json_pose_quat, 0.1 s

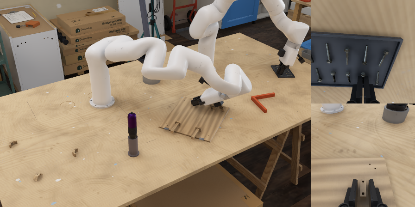R 350 49 34, -71 -43 -55, -52 86 0, 17. L 337 657 31, -12 -23 -97, 89 -45 0, 2. Camera 1516 -924 983, -71 45 -54, 53 85 0
{"right": {"position": [0.350, 0.049, 0.034], "rotation": [0.456, 0.236, -0.849, 0.128], "gripper": 0.017}, "left": {"position": [0.337, 0.657, 0.031], "rotation": [0.068, 0.844, 0.520, -0.110], "gripper": 0.002}}

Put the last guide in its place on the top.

{"right": {"position": [0.349, 0.049, 0.034], "rotation": [0.456, 0.236, -0.848, 0.128], "gripper": 0.024}, "left": {"position": [0.337, 0.657, 0.030], "rotation": [0.069, 0.844, 0.520, -0.111], "gripper": 0.000}}
